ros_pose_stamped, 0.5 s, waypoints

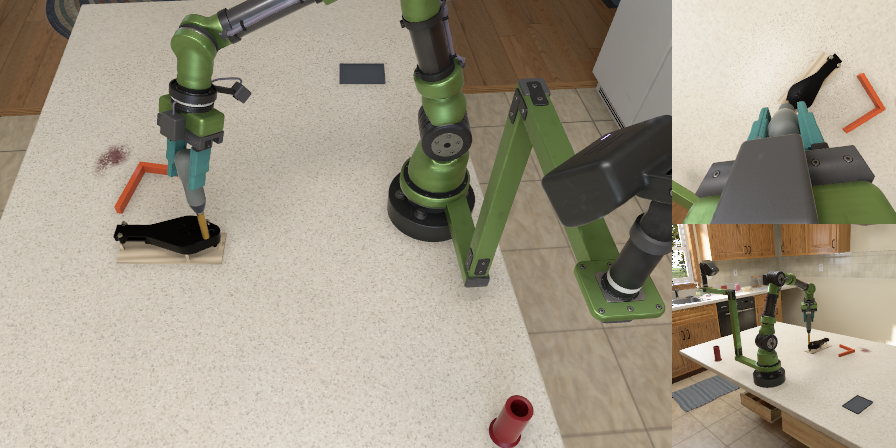R 437 84 219, 23 25 -94, 74 -67 0, 38. Camera 249 765 891, -5 -64 -77, -100 8 0
pose: {position: {x: 0.4373, y: 0.0838, z: 0.2194}, orientation: {x: -0.901, y: -0.399, z: -0.158, w: 0.069}}
gripper: {position: 0.0380}

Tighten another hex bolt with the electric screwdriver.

pose: {position: {x: 0.4384, y: 0.0775, z: 0.2554}, orientation: {x: -0.900, y: -0.401, z: -0.157, w: 0.069}}
gripper: {position: 0.0286}
